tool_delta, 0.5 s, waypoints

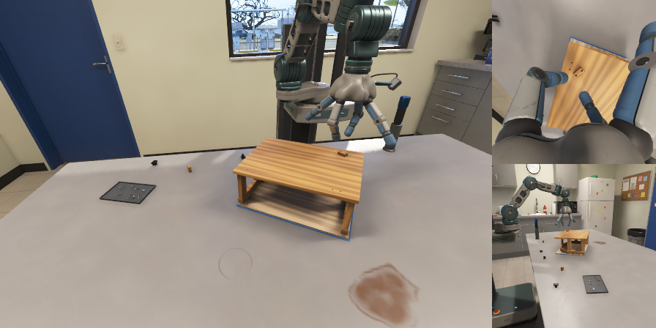R 264 252 585, -3 100 -2, -80 -4 -60, 36, tips 0 -28 158, 124 0 138, 0 28 158, -124 0 138. Base. Camera 448, -2 51 86, 100 4 0

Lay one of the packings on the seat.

R501501500504500506500t500499500i500500500m500500500r500500500
